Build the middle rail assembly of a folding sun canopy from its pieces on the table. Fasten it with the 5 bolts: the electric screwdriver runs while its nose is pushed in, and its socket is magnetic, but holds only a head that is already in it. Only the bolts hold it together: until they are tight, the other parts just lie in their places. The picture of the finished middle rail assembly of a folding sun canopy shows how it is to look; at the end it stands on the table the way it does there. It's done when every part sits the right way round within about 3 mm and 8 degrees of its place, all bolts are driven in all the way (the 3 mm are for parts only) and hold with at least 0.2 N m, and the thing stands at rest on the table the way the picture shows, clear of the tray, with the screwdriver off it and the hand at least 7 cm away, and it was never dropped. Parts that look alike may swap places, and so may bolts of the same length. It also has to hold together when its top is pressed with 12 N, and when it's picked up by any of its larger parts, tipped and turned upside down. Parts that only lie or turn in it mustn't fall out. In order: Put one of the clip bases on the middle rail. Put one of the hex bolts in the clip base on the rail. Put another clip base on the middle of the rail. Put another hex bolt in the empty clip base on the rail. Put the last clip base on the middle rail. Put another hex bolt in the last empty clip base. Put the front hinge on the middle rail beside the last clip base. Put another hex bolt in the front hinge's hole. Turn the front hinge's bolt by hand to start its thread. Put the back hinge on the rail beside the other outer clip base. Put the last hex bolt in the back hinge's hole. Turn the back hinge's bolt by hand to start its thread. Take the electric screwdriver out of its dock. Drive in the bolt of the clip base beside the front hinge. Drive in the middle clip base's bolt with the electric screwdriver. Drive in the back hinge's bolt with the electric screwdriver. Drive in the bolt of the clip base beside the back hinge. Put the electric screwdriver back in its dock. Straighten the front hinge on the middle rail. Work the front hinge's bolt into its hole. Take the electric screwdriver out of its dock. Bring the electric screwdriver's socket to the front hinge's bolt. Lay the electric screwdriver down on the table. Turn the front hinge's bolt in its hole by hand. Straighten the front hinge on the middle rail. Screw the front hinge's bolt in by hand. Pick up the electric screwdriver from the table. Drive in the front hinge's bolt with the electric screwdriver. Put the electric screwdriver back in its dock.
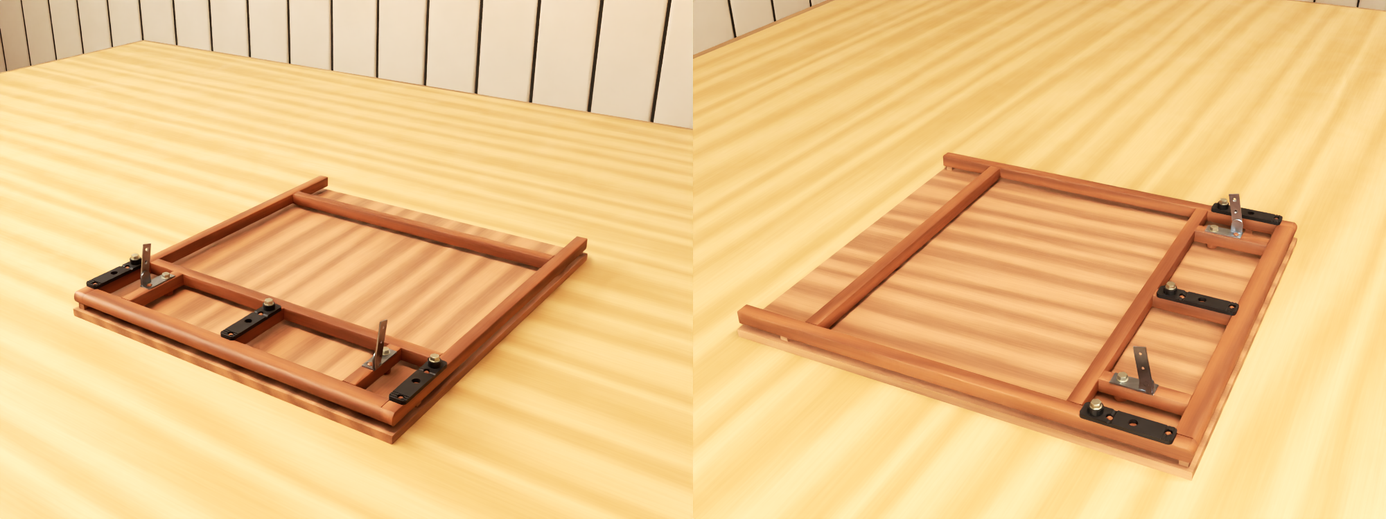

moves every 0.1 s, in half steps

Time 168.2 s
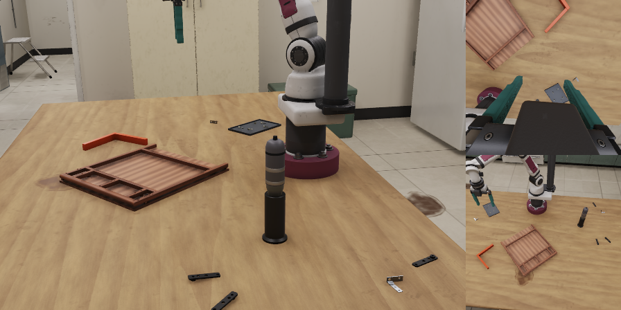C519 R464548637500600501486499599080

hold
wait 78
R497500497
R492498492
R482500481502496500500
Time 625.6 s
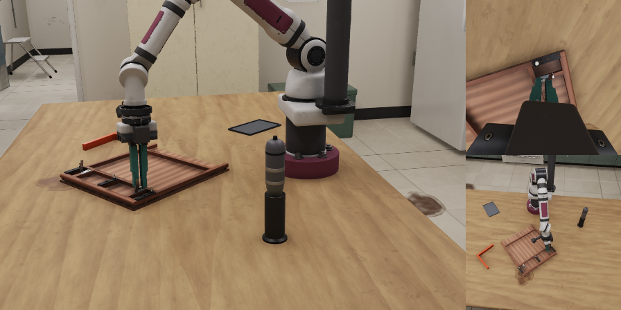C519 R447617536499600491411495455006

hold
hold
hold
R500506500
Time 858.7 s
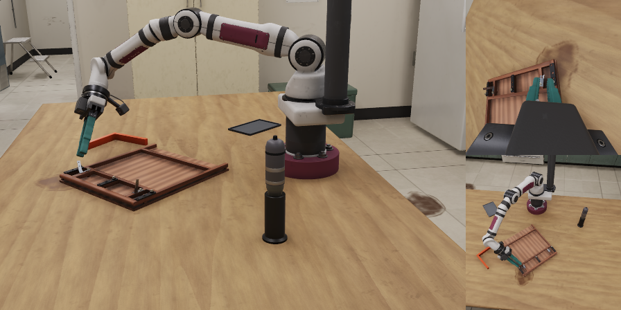C519 R406609572487572432447553566014

R498502500
R498504498500500502500
R499504496
R497506493499500504500
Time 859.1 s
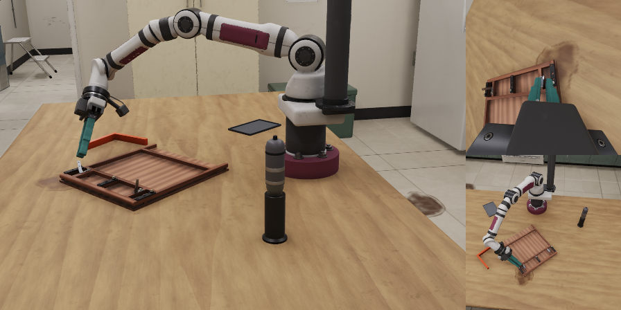C519 R406609571487572432446552566009

R497506493
R497506495
R499506496502500502500
R499506496
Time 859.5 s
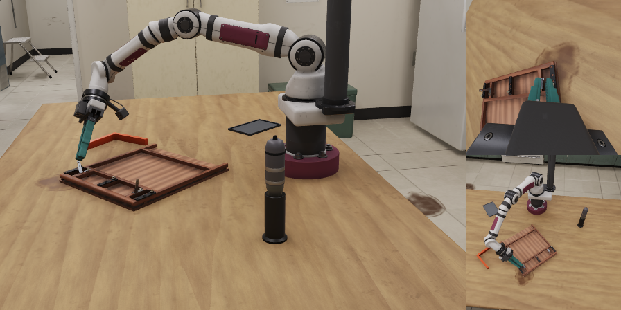C519 R406611570485572432445551566009

R499504496500500502500
R499504496
R499506494
R499506494
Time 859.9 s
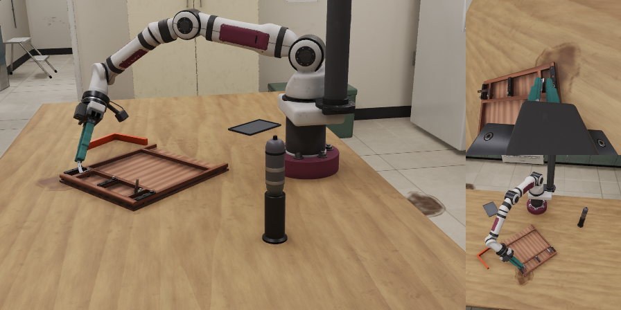C519 R405612569485572432445551566009

hold
R501502496
R499504496
R499506496
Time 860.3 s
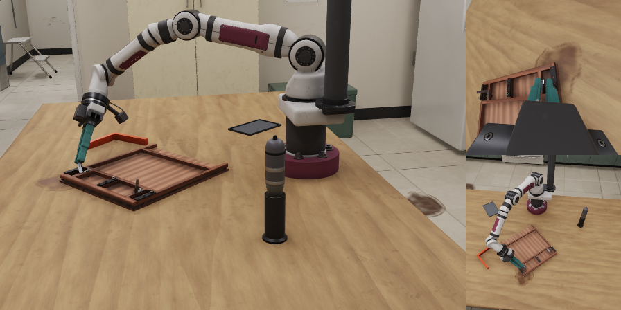C519 R405613568485572432445551566009

R499504496
R499504496
R499504496
R499504496
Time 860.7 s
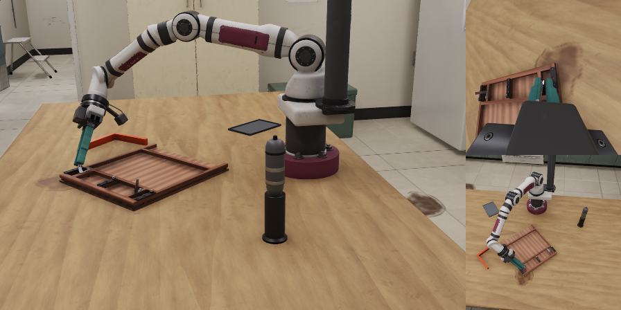C519 R405614567485572432445551566009

R499504496
hold
hold
R500500500
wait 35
R500500500500500500491
hold
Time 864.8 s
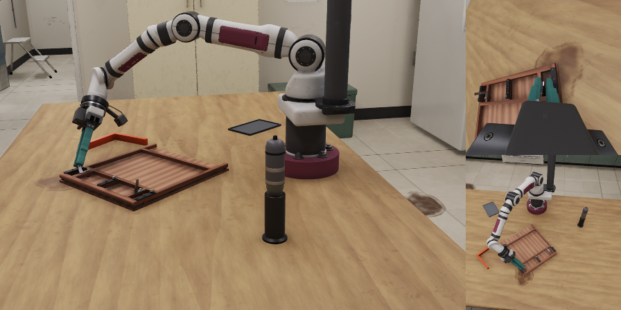C519 R405614567485572432445551566009

hold
hold
hold
hold
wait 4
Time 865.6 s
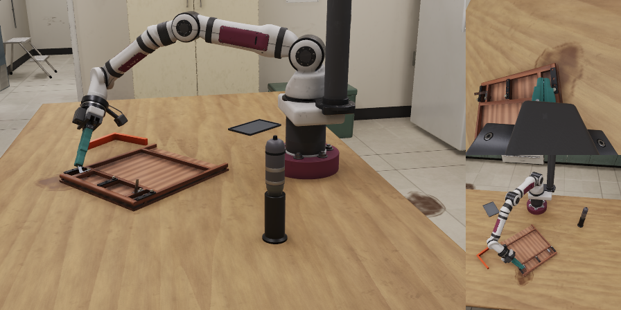C519 R405614567485572432445551566000

hold
hold
hold
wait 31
R500500498502498502500
